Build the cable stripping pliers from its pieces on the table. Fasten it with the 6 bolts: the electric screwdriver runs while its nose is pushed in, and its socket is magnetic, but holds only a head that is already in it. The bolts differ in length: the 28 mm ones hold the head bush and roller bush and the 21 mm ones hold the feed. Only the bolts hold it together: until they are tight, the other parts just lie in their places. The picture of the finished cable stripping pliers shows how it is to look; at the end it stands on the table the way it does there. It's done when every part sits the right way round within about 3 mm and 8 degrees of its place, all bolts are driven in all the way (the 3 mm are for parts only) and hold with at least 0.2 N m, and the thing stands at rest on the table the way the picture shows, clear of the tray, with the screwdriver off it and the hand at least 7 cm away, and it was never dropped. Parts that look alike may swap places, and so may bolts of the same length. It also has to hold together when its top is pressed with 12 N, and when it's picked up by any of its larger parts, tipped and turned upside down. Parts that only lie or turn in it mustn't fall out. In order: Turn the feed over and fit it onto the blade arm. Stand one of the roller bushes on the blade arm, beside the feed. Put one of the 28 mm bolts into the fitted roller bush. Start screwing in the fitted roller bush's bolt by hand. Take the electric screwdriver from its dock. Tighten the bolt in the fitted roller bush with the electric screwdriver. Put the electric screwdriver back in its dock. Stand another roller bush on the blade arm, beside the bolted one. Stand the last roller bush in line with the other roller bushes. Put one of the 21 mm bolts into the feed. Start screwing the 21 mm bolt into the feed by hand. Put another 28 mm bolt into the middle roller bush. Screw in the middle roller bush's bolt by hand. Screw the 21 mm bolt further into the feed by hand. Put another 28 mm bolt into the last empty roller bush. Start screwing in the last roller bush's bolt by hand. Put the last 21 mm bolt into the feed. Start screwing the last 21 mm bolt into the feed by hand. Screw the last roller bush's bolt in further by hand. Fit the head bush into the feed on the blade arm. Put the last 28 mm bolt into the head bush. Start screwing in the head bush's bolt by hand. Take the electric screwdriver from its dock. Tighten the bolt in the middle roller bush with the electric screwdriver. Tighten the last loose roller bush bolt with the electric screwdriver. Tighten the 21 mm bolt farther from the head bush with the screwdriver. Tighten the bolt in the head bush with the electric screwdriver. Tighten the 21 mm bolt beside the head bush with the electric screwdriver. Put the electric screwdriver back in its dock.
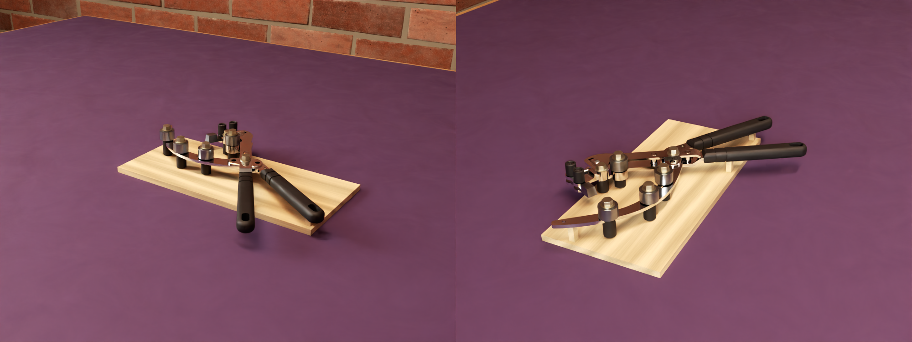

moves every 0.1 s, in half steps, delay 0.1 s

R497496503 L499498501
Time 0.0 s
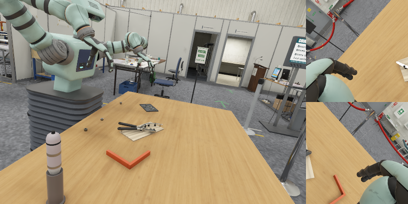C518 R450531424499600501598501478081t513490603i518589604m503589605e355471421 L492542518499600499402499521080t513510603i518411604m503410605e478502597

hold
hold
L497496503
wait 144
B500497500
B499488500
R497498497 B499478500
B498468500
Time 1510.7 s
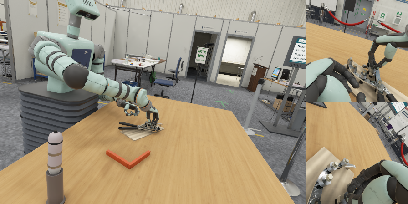C518 R513603466509600502588491546000t513534604i520547604m505548604e432544409 L485602480527550417405500469004t515473590i515448591m505464562e412601569

R500498500508594500500
R500498503508596500500
R500498503510596501500
R499498501509596503500e528534570
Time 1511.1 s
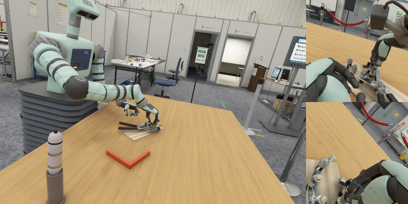C518 R513603465510599504597491476000t513534603i520547604m506548605e434555418 L485603480527550417405500469004t515473590i515448591m505464562e412601569

R499498501506582503500
R497498503504562501500
R496498502501540501500
hold
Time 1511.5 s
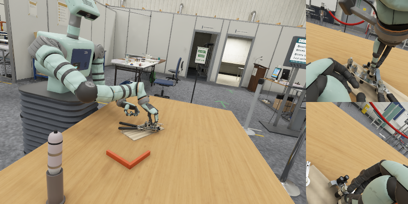C518 R513603466511599504572495431000t513535603i520547604m506548605e438559428 L485603480527550417405500469004t515473590i515448591m505464562e412601569

hold
hold
hold
hold
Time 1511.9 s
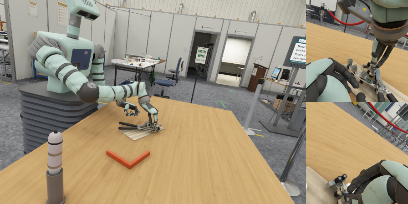C518 R512603466511599503567495426000t513535603i520547604m506548605e438560430 L485603480527550417405500469004t515473590i515448591m505464562e412601569

hold
hold
hold
Rt500499500i500501500m500501500
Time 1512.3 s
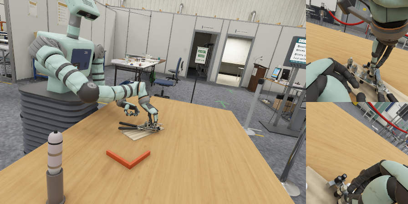C518 R512603466510599503567495426000t513535603i520547604m506548605e438560430 L485603480527550417405500469004t515473590i515448591m505464562e412601569

Rt500496500i500503500m500503500
Rt500495500i500504500m500504500
Ri500503500
Rt500496501i500502501
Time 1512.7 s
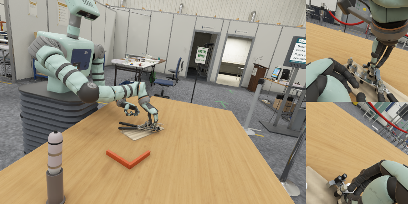C518 R512603466510599503567495426006t513531603i520550604m506551605e438560430 L485603480527550417405500469004t515473590i515448591m505464562e412601569

Rt500497501
R497496500499488499500t500497501i500501501
R497496500496468499500
R497498500494444500500m500501501
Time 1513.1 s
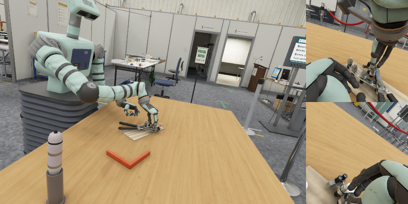C518 R512603466511599503573494432011t513528604i520552605m506551605e437559427 L485603480527550417405500469004t515473590i515448591m505464562e412601569

R497498500492422500500t500499500e481468438
R497496500490410499500
R499496499491406497500
R499496499491406497500
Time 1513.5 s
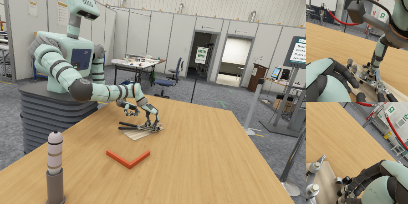C518 R513603466509600502599491485013t513527604i520552605m506552606e433552414 L485603480527550417405500469004t515473590i515448591m505464562e412601569

R497496500492406500500
R499496499492408500500
R501494499493414499500
R504492498493416499500
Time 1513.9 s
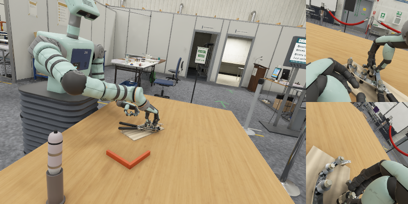C518 R513603466509600500588492546013t513527604i520552605m506552606e432544409 L485603480527550417405500469004t515473590i515448591m505464562e412601569

R503492500493412499500
R500492503494414497500
R499494504497432497500
R499496504496454499500
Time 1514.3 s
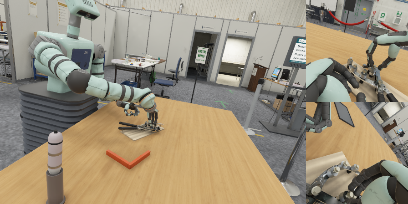C518 R514603466510599501536495593013t513527604i520552605m506552606e437546417 L485603480527550417405500469004t515473590i515448591m505464562e412601569

R497496503497478500500
hold
hold
Rt500504500i500495500m500495500
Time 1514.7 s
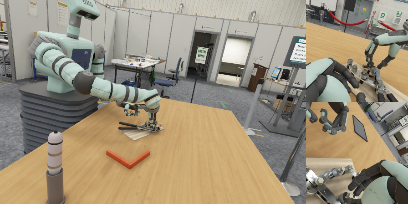C518 R514602466510599501522496598013t513527604i520552605m506552606e438547419 L485602480527550417405500469004t515473590i515448591m505464562e412601569

Rt500505500
hold
Rt500504499i500497499m500497499
R499496501500508500500t500504499
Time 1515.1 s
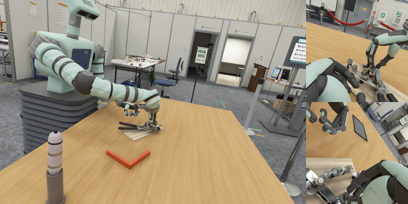C518 R514603466510599501522497598004t513531604i520547605m506548606e439547419 L485603480527550417405500469004t515473590i515448591m505464562e412601569

R499498501503526500500i500498499m500498499
R497498500506548500500
R497496500507572501500e483468460
R497496500509586503500t501503499
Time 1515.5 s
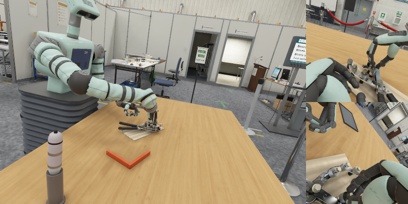C518 R514603466510600500555494583002t512532604i520546605m506546605e435543412 L485603480527550417405500469004t515473590i515448591m505464562e412601569

R494498503510584501500e491478481
R496498504510578501500m500499499
R499498504510584501500i499498500
R500498503510592501500
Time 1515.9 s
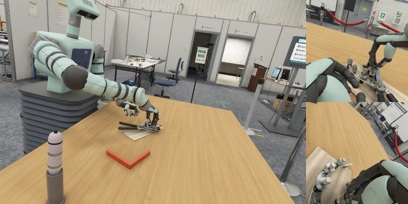C518 R513603465509600502594491534001t513533604i520546605m506547605e433543410 L485603480527550417405500469004t515473590i515448591m505464562e412601569

R500498503510594501500
R500496503508596500500
R500498503508596500500
R499498501507594501500
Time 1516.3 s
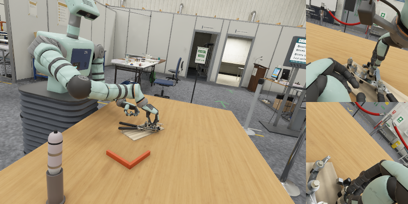C518 R513603466510599504592492463001t513533604i520545605m506547605e436553419 L485603480527550417405500469004t515473590i515448591m505464562e412601569

R497498503506578503500
R497496503504556501500
R496498502501532501500
hold
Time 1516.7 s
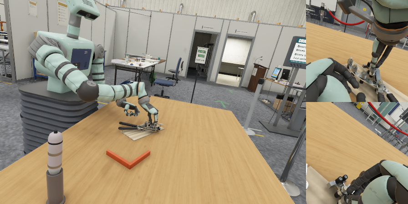C518 R513603466511599504569495428001t513533604i520545605m506548605e438557428 L486603480527550417405500469004t515473590i515448591m505464562e412601569

R497498500
hold
hold
hold
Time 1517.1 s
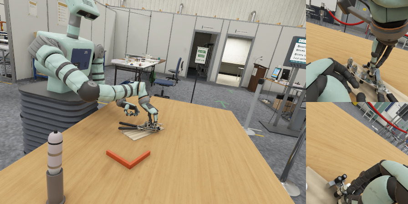C518 R512603466511599503567495426000t513533604i520545605m506547605e439558430 L485603480527550417405500469004t515473590i515448591m505464562e412601569

Rt500499500i500502500m499500500
Rt500496500i500505500m500503500
Rt500494501i500507500m500505501
Rm500505501
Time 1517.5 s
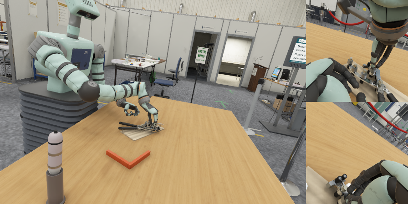C518 R512603466511599503567495426007t513530604i520549605m505549605e439558430 L485603480527550417405500469004t515473590i515448591m505464562e412601569

hold
R497496500500496500500m500501500
R497496500497478500500t500499500e499488480
R497496500496456499500
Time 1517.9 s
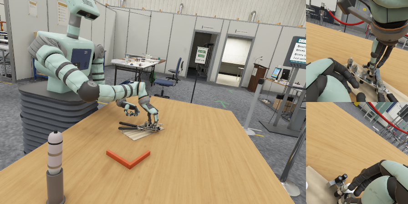C518 R512603466510599503573495432013t513527605i520552605m505552605e439557428 L485603480527550417405500469004t515473590i515448591m505464562e412601569

R497498500493432499500
R497498500490414499500
R497496497490408499500e478462439
R497496497491406497500
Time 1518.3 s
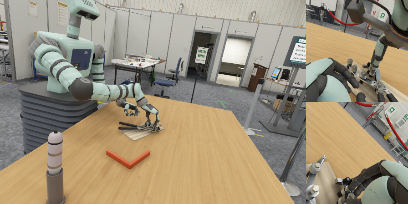C518 R513603466509600502598491485013t513527605i520552605m505552605e434551415 L485603480527550417405500469004t515473590i515448591m505464562e412601569

R497496500493404499500
R497496500492406500500
R499496499493414499500
R503494497493420499500
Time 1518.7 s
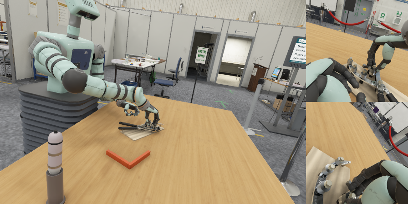C518 R513603466509600501585492553013t513526605i520552605m505552605e434541409 L485603480527550417405500469004t515473590i515448591m505464562e412601569

R504492498491420497500
R501494501491414497500
R497496503494420497500
R497496503496438499500
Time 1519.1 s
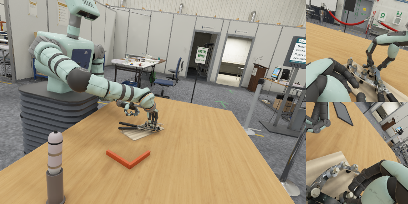C518 R514603466510599500545495589013t513526605i520552605m505552605e436543413 L485603480527550417405500469004t515473590i515448591m505464562e412601569

R499496501497462500500
R499496501499484499500
hold
Rt500501500m500499500
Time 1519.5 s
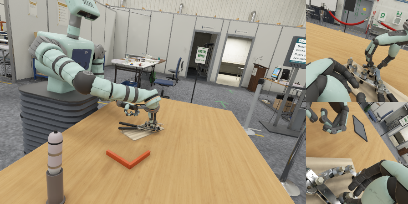C518 R514603466511599501521496598013t513526605i520552605m505552605e439546418 L485603480527550417405500469004t515473590i515448591m505464562e412601569

Rt500505500i500496500m500495500
hold
Ri500496500
Rt500503499i500499500m500498499
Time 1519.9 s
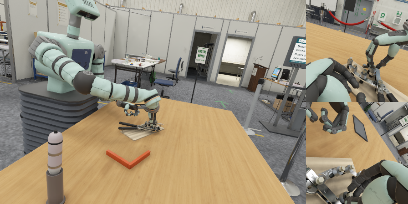C518 R514603466511599501522496598005t513531605i520549605m505548605e439546418 L485603480527550417405500469004t515473590i515448591m505464562e412601569

Rt500504499i500499500m500498499
Ri500498499
R497496503501514501500t500504499
R497496503504532501500
R497498500504556501500e482480467
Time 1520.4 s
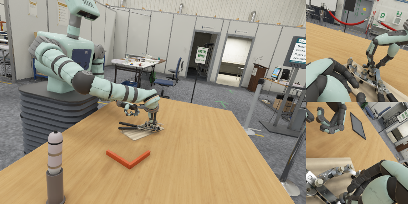C518 R514603466510599501529496595003t512532604i520548605m505546605e438546418 L485603480527550417405500469004t515473590i515448591m505464562e412601569

R497498500506580503500t501504499m500499500
R497496500510586501500
R496498504510578501500e492490485
R496498507510576501500e483544495
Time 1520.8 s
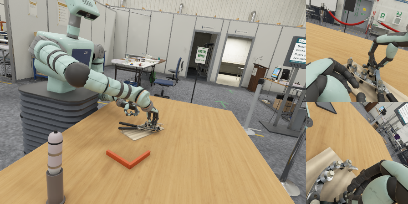C518 R514603465509600501577493564001t512533604i520548605m505546605e435538410 L485602480527550417405500469004t515473590i515448591m505464562e412601569

R499496504510584501500
R499496501510592501500
R500496503508594500500
R502496504508596500500
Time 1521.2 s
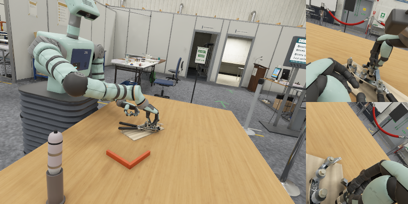C518 R513603465509600503599491495001t512534604i520547604m505546605e433550413 L485603480527550417405500469004t515473590i515448591m505464562e412601569

R500498503508596500500
R499498501507590501500
R497498503506572503500
R497498503503552503500
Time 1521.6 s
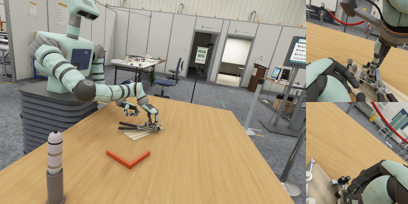C518 R513603466511599504576495435000t512534604i520547604m506547605e438558426 L485603480527550417405500469004t515473590i515448591m505464562e412601569

R497498503500528503500
hold
hold
R497498500500500500500
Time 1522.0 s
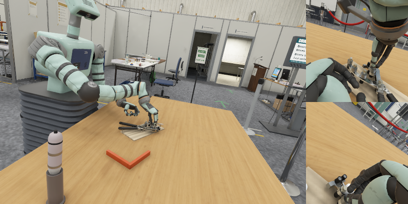C518 R512603466510599503567496426000t513535604i520547604m506547605e439559430 L485603480527550417405500469004t515473590i515448591m505464562e412601569

hold
Rt499500500
Rt500499500m500500499
Rm500501500
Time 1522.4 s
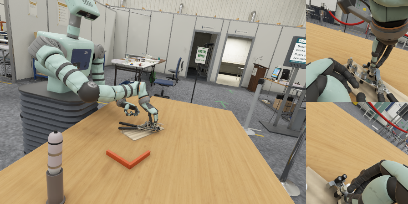C518 R513603466510599503567496426000t513535604i520547604m506547605e439559430 L485603480527550417405500469004t515473590i515448591m505464562e412601569

Rt500498500i500501500m500502500
Rt500497500i500503500m500503500
Rt500497500i500504500m500504500
Rt500496500i500504500m500504500
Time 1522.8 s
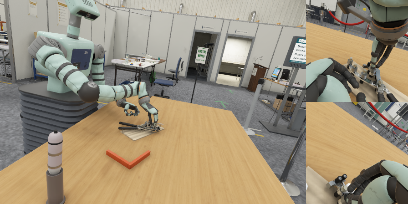C518 R512603466510599503567496426005t513532604i520549604m506550605e439559430 L485603480527550417405500469004t515473590i515448591m505464562e412601569

Rt500496501i500502501
Rt500496501
R499496501497488500500i500501501
R497496500496468499500e496484472
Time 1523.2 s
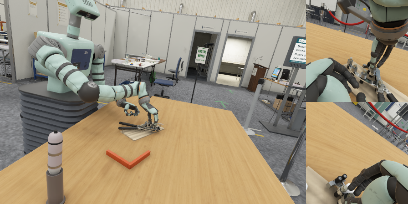C518 R513603466510599503570495429011t513528604i520551605m506552605e439559429 L485603480527550417405500469004t515473590i515448591m505464562e412601569

R497496500494444497500t500499500
R499496499493422499500t500499500
R497498497490410499500
R499496499490406499500e478460441
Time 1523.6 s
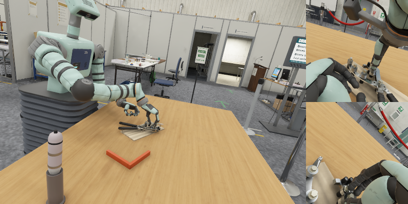C518 R513603466510600502597491476013t513527604i520552606m506552605e434553417 L485603480527550417405500469004t515473590i515448591m505464562e412601569

R497496500491404497500
R497498500493404499500
R497496500492408500500
R499492499493414499500
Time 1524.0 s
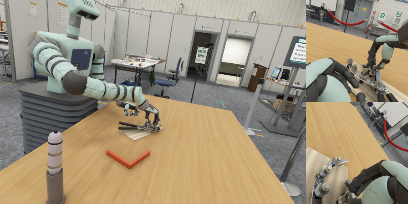C518 R513603466509600501588492546013t513527604i520552606m506552605e433543409 L485603480527550417405500469004t515473590i515448591m505464562e412601569

R501492496491416497500
R503492497491412497500
R500494503494416497500
R499496504496432499500
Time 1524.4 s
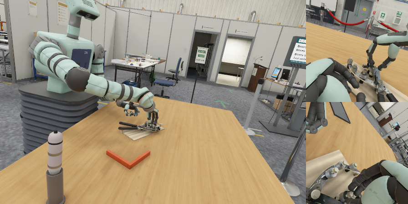C518 R514603466511599500542495591013t513527604i520552606m506552605e436545414 L485603480527550417405500469004t515473590i515448591m505464562e412601569

R499496504497454500500
R497496503497478500500
R496496502499494499500
hold
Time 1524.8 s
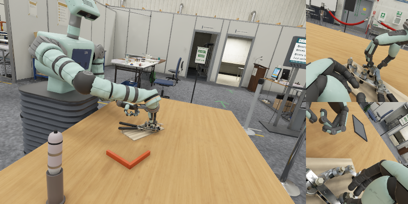C518 R514602466511599501522496598013t513527604i520552606m506552605e439546418 L485603480527550417405500469004t515473590i515448591m505464562e412601569

Rt500505500i500495500m500496500
hold
Rm500495500
Rt500503499i500497499m500499499
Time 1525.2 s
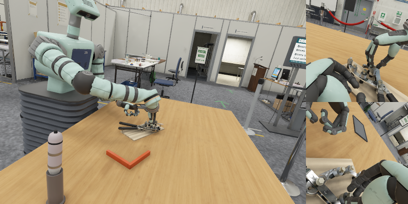C518 R514602466511599501522496598005t513530605i520548606m506549605e438546418 L485603480527550417405500469004t515473590i515448591m505464562e412601569

R499496501500508500500t500504499i500498499m500499499
R499498501501526501500i500497499m500499499
R497498500504548501500t500504499m500499500
R497498500507574501500
